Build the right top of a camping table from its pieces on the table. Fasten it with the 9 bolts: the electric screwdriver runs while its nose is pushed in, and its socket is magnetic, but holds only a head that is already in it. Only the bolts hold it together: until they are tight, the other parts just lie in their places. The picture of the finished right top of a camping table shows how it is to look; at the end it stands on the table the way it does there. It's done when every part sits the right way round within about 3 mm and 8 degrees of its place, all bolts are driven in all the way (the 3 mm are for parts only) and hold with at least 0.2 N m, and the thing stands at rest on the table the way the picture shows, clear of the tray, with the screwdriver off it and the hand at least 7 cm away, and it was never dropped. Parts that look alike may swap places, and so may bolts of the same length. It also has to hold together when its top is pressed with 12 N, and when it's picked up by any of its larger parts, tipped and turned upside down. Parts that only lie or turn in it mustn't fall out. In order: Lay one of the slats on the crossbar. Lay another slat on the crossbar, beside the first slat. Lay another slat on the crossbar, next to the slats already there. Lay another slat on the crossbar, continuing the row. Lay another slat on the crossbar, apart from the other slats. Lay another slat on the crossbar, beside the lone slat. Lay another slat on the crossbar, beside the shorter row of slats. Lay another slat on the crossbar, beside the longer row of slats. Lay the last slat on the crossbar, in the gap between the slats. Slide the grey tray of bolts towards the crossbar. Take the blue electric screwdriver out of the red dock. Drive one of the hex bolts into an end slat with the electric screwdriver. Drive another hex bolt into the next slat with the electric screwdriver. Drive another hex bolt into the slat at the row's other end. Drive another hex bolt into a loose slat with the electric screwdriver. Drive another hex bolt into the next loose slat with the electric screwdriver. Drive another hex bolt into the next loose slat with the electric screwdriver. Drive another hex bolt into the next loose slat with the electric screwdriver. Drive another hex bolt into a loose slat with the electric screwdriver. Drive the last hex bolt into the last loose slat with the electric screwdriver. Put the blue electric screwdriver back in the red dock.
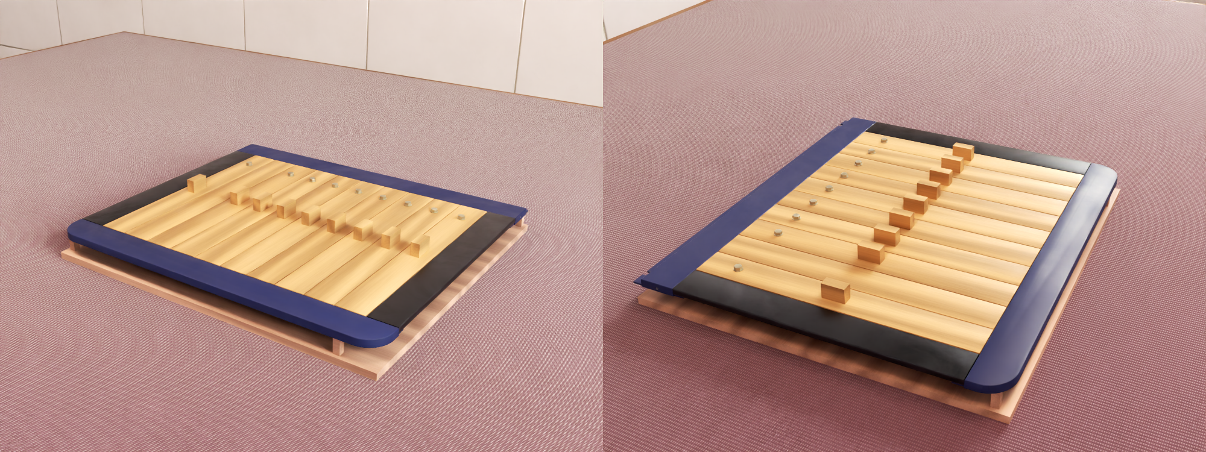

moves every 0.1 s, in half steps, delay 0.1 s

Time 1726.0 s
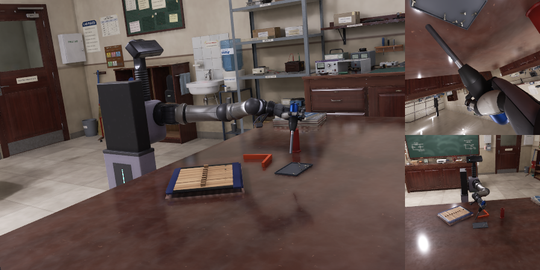C512 R587574659563488423570551550000t513541602i518548603m503536603r490545601e521578751

R468512437535528477500
R468516437534528475500
R467518438533526474500m500496498
R462522439532526472500m500495497
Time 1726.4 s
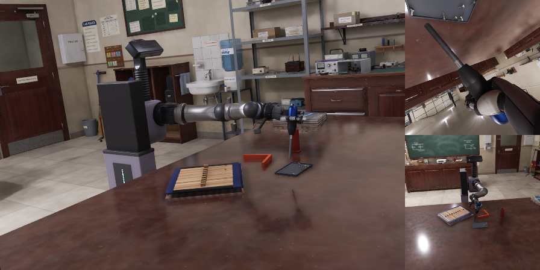C512 R582577648549497413583531546000t514541602i518548603m504536603r490545601e518576745

R464532447529522474500m500496498
R470542457525518479500m500499500
R482546473515512487500
R490546487m500500501
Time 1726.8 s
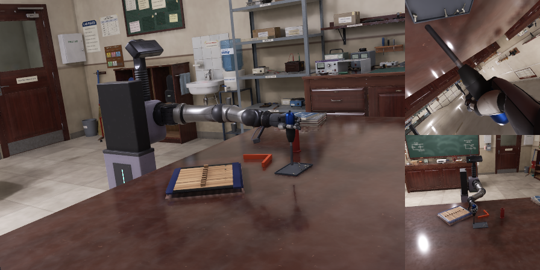C512 R577583639538505408591513539000t513541602i518548603m503535603r490545601e515576740

R496532498
R498518501502500499500
Rm501499499
hold
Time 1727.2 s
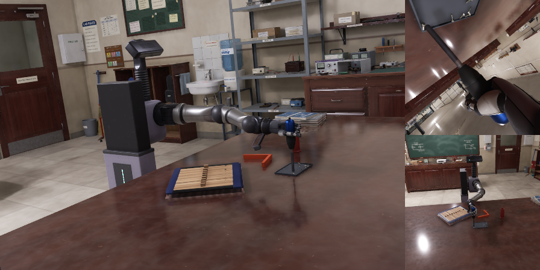C512 R577589638537506407592510537000t513541602i518548603m503536604r490545601e514577738

Rm501498498
R498496504503500501500m500496498
hold
hold
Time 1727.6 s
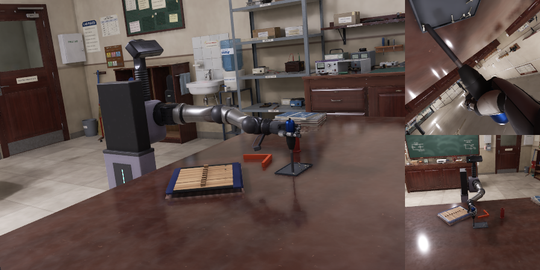C512 R576589638537507407592509537000t513541602i518548603m503536603r490545601e514577738

Rm501500500
hold
hold
Rm500496498
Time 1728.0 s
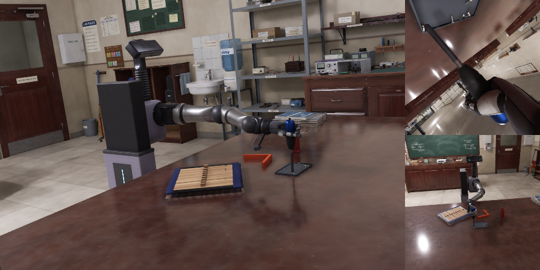C512 R576589638537507407592509537000t513541602i518548603m504537603r490545601e514577738

Rm500495497
Rm501497498
Rm501499500
Rm500494496
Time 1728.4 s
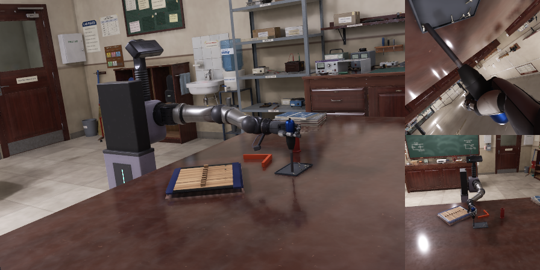C512 R576589638537507407592509537000t514540602i518548603m505536603r490545601e514577738

Rt498509496
Rm500495497
Rm500499500
Ri499493497m500500501
hold
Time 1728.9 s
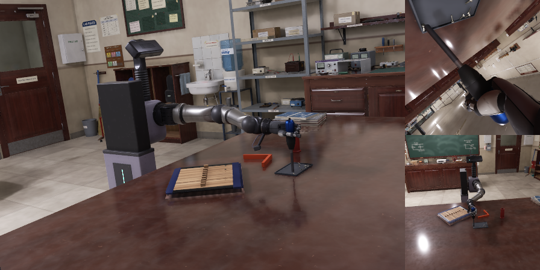C512 R576589638537507407592509537000t513541602i518548603m504535603r490545601e514577738

hold
Rm500498499
hold
Rm500499499
Rm500501500
Rm500501501
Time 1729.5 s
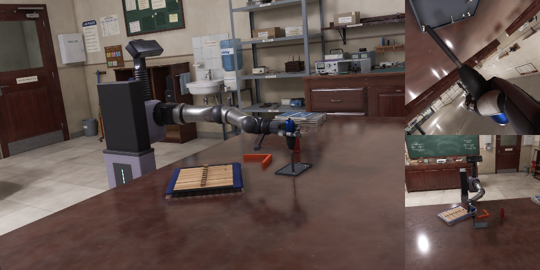C512 R576589638537507407592509537000t513541602i517548603m503535603r490545601e514577738

hold
Rm501499500
hold
Rm501498499
Rm500496498
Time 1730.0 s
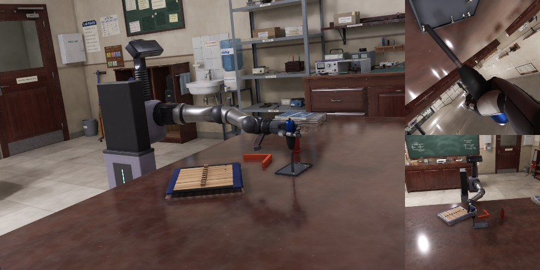C512 R576589638537507407592509537000t513541602i517548603m504536603r490545601e514577738

Rm500495497
Rm500496498
Rm500499500
Rm500498499
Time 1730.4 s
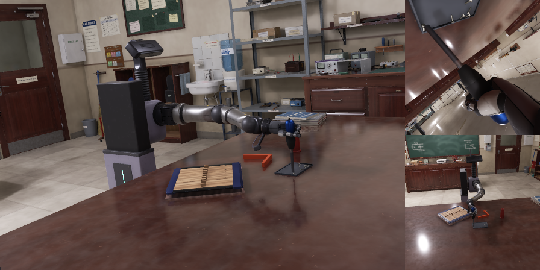C512 R576589638537507407592509537000t513541602i517548603m504535603r490545601e514577738

hold
Rm500499500
Rm501500500
hold
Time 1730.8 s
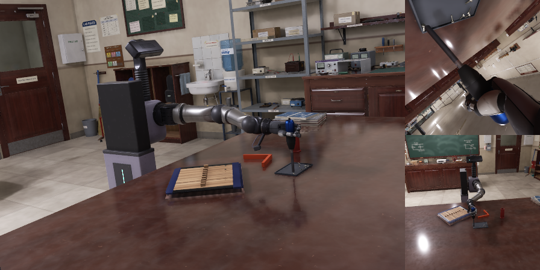C512 R576589638537507407592509537000t513541602i517548603m503536603r490545601e514577738

Rm501499499
Rm500496498
Rm500495497
Rm500496498
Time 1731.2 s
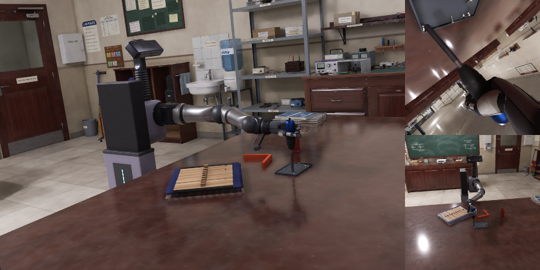C512 R576589638537507407592509537000t513541602i517548603m504536603r490545601e514577738

Rm500499500
Rm500498499
hold
Rm501499500
hold
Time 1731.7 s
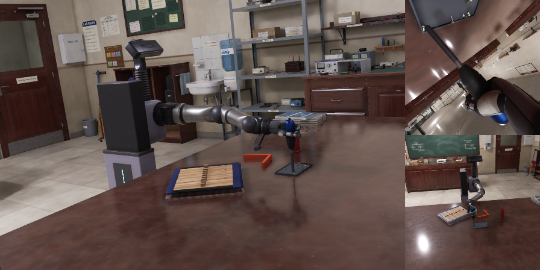C512 R576589638537507407592509537000t513541602i517548603m503535603r490545601e514577738

Ri500493498
Rm500496497
Rm500495497
Rt498509496m500495496
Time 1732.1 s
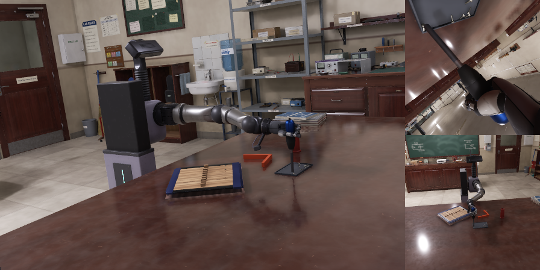C512 R576589638537507407592509537000t514541602i518548603m504535603r490545601e514577738

Rm500496497
Rm500497498
Rm500499500
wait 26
Rm500499500
hold
hold
hold
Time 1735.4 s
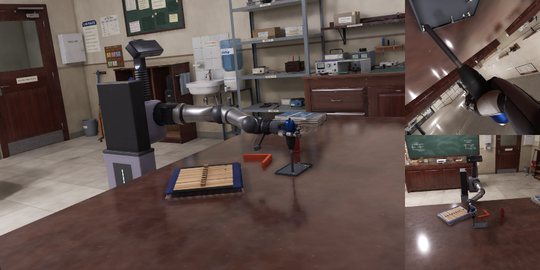C512 R576589638537507407592509537000t513541602i518548603m504535603r490545601e514577738

Rt499508497
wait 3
Rt499509496
hold
R498492504
R494478501497504499500
R490456499495508499500
R486424496492514498500
R487402501491518496500
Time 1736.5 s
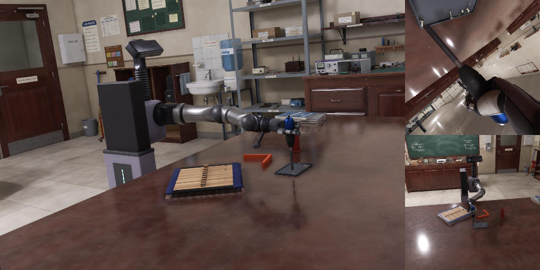C512 R576585637535505406593510535000t513541602i518548603m504535603r490545601e515576739

R504408519495520491500
R522438534502520487500
R526498533508520491500
R516548520511520496500
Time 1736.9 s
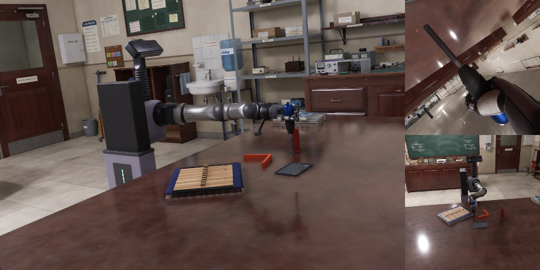C512 R576573640525503403597506525000t513541602i518548603m504535603r490545601e517576743

R493568500508520502500
R476562486501518506500
R473550486
R483542494
